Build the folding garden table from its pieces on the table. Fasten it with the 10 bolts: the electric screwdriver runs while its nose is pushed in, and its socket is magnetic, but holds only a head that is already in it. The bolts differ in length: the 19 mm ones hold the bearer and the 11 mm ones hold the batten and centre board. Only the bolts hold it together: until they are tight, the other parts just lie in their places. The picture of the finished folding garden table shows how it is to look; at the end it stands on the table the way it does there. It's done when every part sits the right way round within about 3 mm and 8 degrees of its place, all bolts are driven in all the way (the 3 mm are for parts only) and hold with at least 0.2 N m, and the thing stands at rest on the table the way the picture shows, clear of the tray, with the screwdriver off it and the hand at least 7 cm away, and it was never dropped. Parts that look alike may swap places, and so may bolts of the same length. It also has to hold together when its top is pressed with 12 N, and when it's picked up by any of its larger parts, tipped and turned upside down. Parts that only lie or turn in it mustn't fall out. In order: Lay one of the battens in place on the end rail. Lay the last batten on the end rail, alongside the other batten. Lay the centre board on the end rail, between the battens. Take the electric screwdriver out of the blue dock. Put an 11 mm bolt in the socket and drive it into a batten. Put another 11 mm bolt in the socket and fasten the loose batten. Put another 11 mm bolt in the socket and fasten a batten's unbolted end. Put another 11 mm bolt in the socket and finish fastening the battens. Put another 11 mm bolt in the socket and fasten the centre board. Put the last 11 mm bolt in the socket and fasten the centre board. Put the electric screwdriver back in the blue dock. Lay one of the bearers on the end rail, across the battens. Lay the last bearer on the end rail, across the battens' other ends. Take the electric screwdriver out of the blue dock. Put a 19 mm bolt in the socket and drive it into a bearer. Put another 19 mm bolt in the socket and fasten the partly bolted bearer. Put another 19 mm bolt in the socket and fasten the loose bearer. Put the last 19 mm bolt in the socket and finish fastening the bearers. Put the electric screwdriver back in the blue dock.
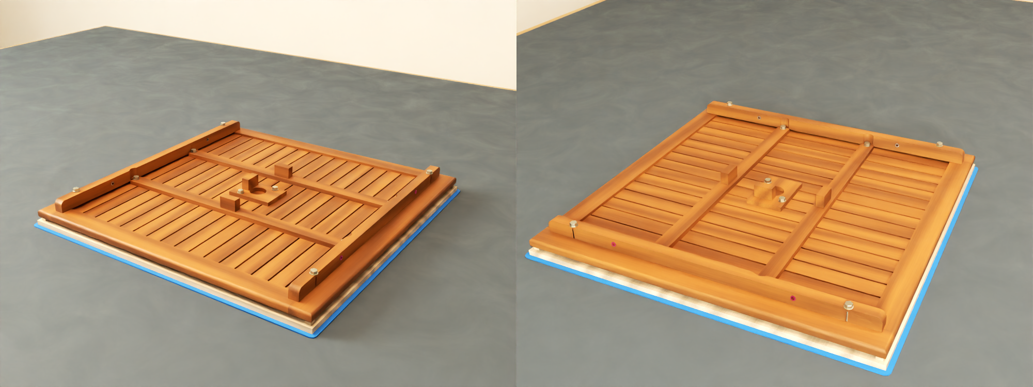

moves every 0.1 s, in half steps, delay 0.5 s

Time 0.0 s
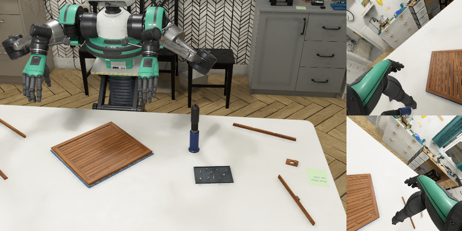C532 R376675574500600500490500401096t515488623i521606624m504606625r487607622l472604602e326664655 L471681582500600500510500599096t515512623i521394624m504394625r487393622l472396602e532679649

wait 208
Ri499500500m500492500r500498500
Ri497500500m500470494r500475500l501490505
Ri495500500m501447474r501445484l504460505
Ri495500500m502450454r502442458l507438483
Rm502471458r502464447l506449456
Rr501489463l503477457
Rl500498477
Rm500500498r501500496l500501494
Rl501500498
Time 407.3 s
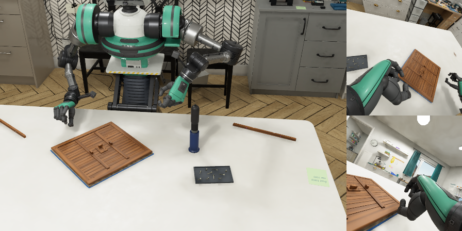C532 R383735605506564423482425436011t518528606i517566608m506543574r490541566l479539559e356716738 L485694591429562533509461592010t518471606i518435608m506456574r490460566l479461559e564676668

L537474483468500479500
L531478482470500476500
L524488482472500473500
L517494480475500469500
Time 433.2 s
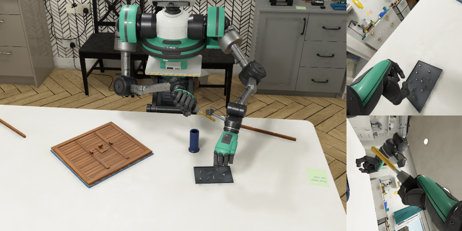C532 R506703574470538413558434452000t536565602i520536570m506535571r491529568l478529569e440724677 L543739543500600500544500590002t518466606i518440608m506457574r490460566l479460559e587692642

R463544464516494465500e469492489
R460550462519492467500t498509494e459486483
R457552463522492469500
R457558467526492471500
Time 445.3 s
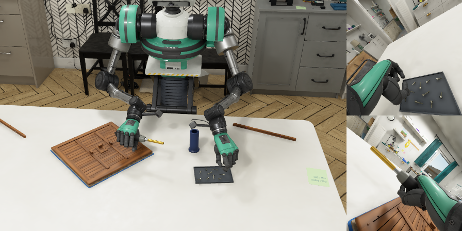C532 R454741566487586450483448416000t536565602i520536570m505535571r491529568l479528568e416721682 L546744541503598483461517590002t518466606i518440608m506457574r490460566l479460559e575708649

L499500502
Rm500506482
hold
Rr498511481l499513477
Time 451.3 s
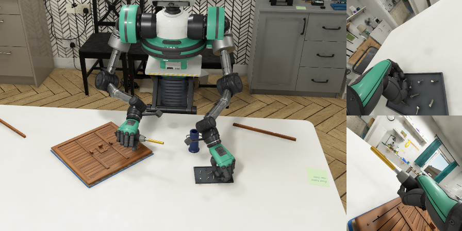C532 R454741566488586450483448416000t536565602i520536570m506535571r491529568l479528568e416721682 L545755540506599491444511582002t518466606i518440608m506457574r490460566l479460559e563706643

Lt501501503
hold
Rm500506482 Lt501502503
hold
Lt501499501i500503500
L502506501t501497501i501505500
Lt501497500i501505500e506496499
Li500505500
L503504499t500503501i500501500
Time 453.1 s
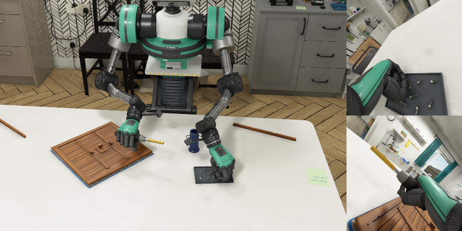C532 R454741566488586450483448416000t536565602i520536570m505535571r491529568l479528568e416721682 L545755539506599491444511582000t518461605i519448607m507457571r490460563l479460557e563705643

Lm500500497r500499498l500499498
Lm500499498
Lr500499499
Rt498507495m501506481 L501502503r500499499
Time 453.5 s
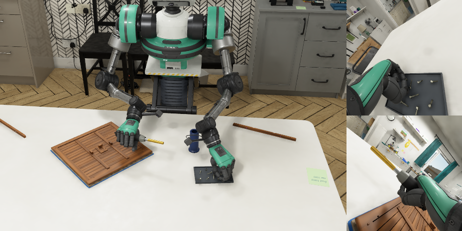C532 R454741566488586450483448416000t536565602i520536570m505535571r491529568l479528568e416721682 L545755540506599491444511582000t518461605i519448607m507456568r490459560l479459554e563705643

L501500503
L502496501i500504498
L502492501i500503499
Rm500506481 L500486500r500500501
L499484502t501497499i501504498m500500501
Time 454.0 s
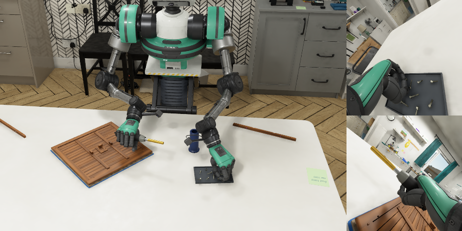C532 R454741566488586450483448416000t536565602i520536570m505535571r491529568l479528568e416721682 L545755540506599490444512582000t518461605i519448607m507456564r490458557l478458552e563705643

L500480500
L502480501m500499500r500500499
L502482501t501496499m500500499
L502490501
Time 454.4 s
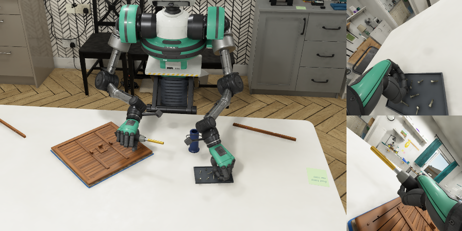C532 R454741566488586450483449416000t536565602i520536570m506535571r491529568l479528568e416721682 L545755540506599491444511582000t517461605i519448607m507455564r490457557l478458552e563705643

L499494502
hold
hold
Rm499506481
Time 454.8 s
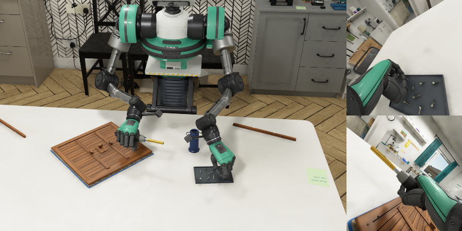C532 R454741566488586450483448416000t536565602i520536570m506535571r491529568l479528568e416721682 L545751540506599491444511582000t518461605i520449607m507455564r490457557l478458552e564705643

Rl498512478
hold
hold
hold
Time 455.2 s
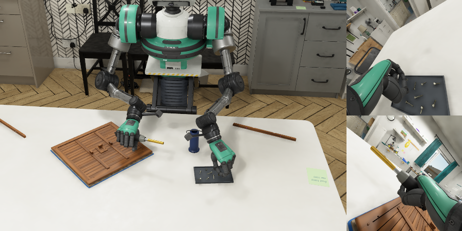C532 R454741566488586450483448416000t536565602i520536570m506535571r491529568l479528568e416721682 L545750540506599491444511582000t518461606i520448608m507455563r490457557l478458552e564705643

hold
hold
Rm500506481
Rl499513478
hold
Rt498506496
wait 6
R501494498504498500500 L500496500
R503490495508494503500 L499490502
R505484489514486504500 L494478506499498502500
R505480484521480509500r498511482 L488468511500498504500
R505474477525476509500 L479458517499498509500
R506474476525474509500t498507496 L468452524500500512500
R509472475524472506500 L458448532499500513500
R510472478523468505500 L449446538499498516500
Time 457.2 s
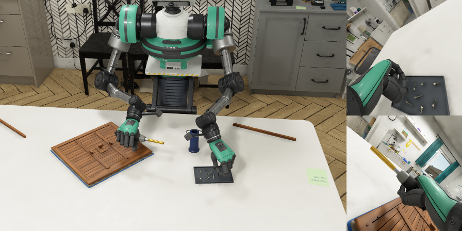C532 R454741566488586451484450415000t536565602i520536570m505535571r491529568l479528568e416720681 L545749540506599491444511582000t518461606i520448608m507455563r490457557l478458552e564705643

R508470477519466503500 L443446544498498518500
R506472476516464501500 L439448546499498521500e493512507
R507472474513464499500 L437450550500498519500
R509474475508462498500m501506481 L433456552500498519500
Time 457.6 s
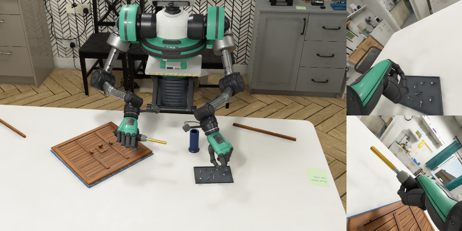C532 R455737562488592464502464407000t536565602i520536570m505535571r491529568l479528568e413714673 L540741543501599490442509581000t518461606i520448608m507455563r490457557l478458552e565706644

R510474473505462496500 L426464555498498518500
R508476472502462494500r499511482 L424470558499498516500e480510509
R508478472497464491500 L425478561500498514500e491504503
R506482473490464489500 L428480560500498514500e496500500
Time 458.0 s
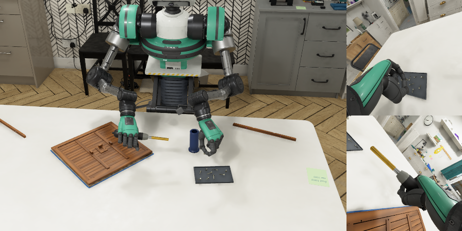C532 R457733557492596475525477406000t536565602i520536570m505535571r491529568l479528568e411706664 L529731551490599488441504581000t518461606i520448608m507455563r490457557l478458552e565708646

R506484473484466487500 L436488551500500512500e498498496
R506486473480470487500m500506481 L445492541499500509500
R509488475478474486500 L460496529500500507500e492498497
R509490475474476485500 L473498520
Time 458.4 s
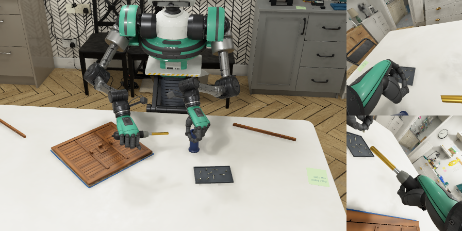C532 R459728552499597478548481415000t536565602i520536570m506535571r491529568l479528568e411700657 L514723562478597487440497580000t518461606i520448608m507455563r490457557l478458552e561711648

R508492477471480486500 L489498510e503494495
R509496479468484487500
R508496484470490488500 L500498500
R513498492473492490500
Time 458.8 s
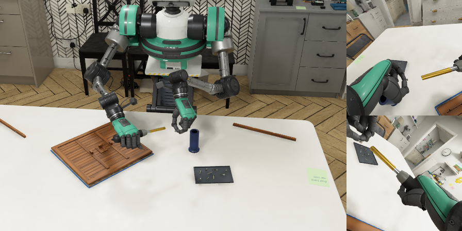C532 R461725546513595470565470430000t536565602i520536570m506535571r491529568l479528568e412697654 L501720572471594485439493579000t518461606i520448608m507455563r490457557l478458552e560711648

R521498504481494492500
R528502516491498496500
R527502517496500500500
R521502516
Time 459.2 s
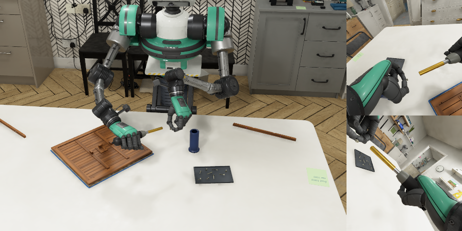C532 R463724541525587458570454446000t536565602i520536570m506535571r491529568l479528568e416700654 L497720575469594485439492579000t518461606i520448608m507455563r490457557l478458552e559711648

R511500509e492502505
hold
R499496502
Rm499506482l498513479
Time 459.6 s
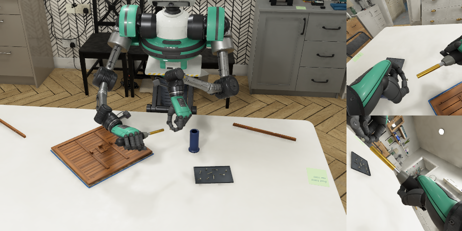C532 R467724540533577446569441458000t536565602i520536570m506535571r491529568l479528567e420704656 L497720575469594486439492579000t518461606i520448608m507455563r490457557l478458552e559711647

hold
hold
Lt501496498
hold
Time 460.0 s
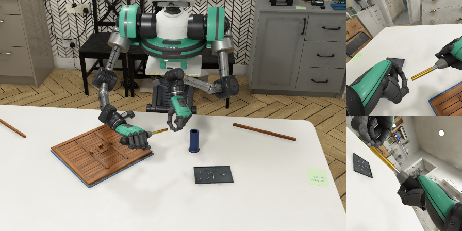C532 R470724541533576445569440459000t536565602i520536570m506535571r491529568l479528567e419705657 L497720575469594486439492579000t518461606i520448608m507455563r490457557l478458552e559711647

Li500503498
Rm500506481l499513479
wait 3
Rt498508495
hold
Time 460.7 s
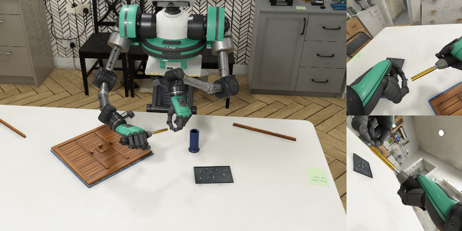C532 R470724542533577445569440459000t536565602i520536570m505535571r491529568l479528567e419705658 L497720575469594486439492579000t518461606i519448608m507455563r490457557l478458552e559711647

hold
hold
hold
Rl498513480
hold
Rm501506482
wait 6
Rm500506481
hold
hold
hold
hold
Rt498507496
hold
hold
Lt500496497
hold
hold
Rm499506481 Lt500496498
R502496501500498500500
R503496499497498498500
R505494496493498493500t498508495
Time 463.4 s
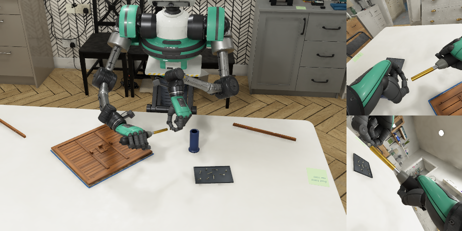C532 R470724542533577445569440459000t536565602i520536570m506535571r491529568l479528568e419705658 L497720575469594486439492579000t518461606i519448608m507455563r490457557l478458552e559711647

R507492493488498490500
R508490491484496487500
R508490491483496486500m500506482
R508492495486498489500
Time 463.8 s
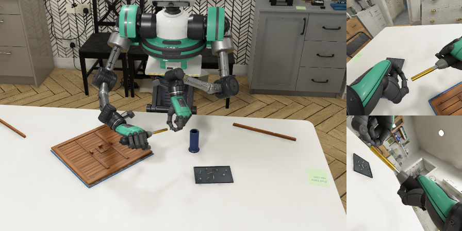C532 R470724542533576445569440459000t536565602i520536570m505535571r491529568l479528568e419705658 L497720575469594486439492579000t518461606i519448608m507455563r490457557l478458552e559711647

R507492497491498492500
hold
R503496499498500499500
hold
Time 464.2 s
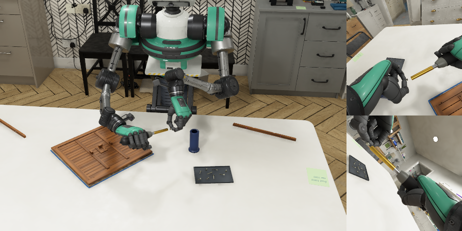C532 R472723540539569440566433466000t536565602i520536570m505535571r491529568l479528568e423707657 L497720575469594486439492579000t518461606i519448608m507455563r490457557l478458552e559711647

R499498502
hold
Rm501506481
hold
